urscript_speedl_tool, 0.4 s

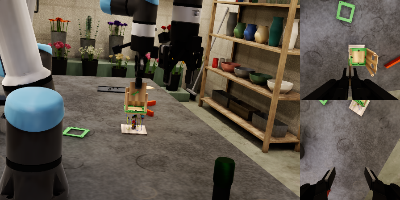R 97 188 955, 0 100 -1, 81 1 59, 69. L -13 252 1157, -1 100 0, -10 0 99, 1. Camera 439, 3 26 97, 100 -10 0

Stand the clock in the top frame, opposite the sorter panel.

speedl(in_tool([0.000, 0.000, 0.000, 0.00, 0.00, 0.00]), a=5) # right
rq_move(49) # right
speedl(in_tool([-0.001, 0.000, 0.026, 0.00, 0.00, 0.00]), a=5) # left
rq_move(255) # left
